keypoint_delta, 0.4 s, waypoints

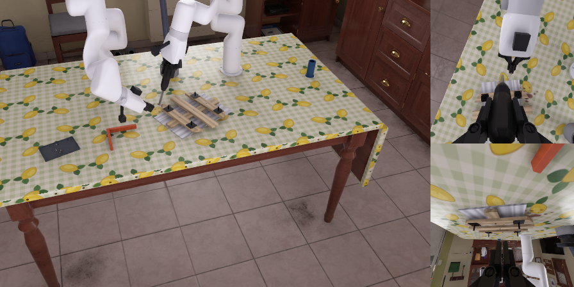R -263 1074 1488, 62 66 42, -56 0 83, 2. L -168 906 1511, -28 94 -18, -63 -3 78, 31. Camera 1961, 2 65 76, 100 -3 0

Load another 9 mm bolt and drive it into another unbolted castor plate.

R500500501497500503502500496 L496506497519501474480499522
